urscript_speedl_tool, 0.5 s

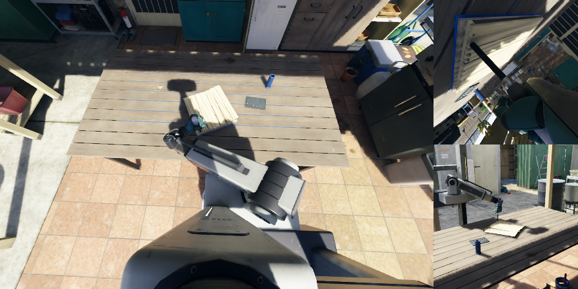R -53 735 428, 99 -3 15, -14 21 97, 0, tips 36 65 102, 19 32 74, 5 29 74, -8 26 69, -20 27 70. Base. Camera 884, 0 93 36, 100 0 0

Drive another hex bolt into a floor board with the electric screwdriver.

speedl(in_tool([0.000, 0.000, 0.000, 0.00, 0.00, 0.00]), a=5)
rq_move(255)
set_thumb([0.000, 0.000, 0.000])
set_index([0.000, 0.000, 0.000])
set_middle([0.000, 0.000, 0.000])
set_ring([0.000, 0.000, 0.000])
set_little([0.000, 0.000, 0.000])
set_base([0.000, 0.000, 0.000])
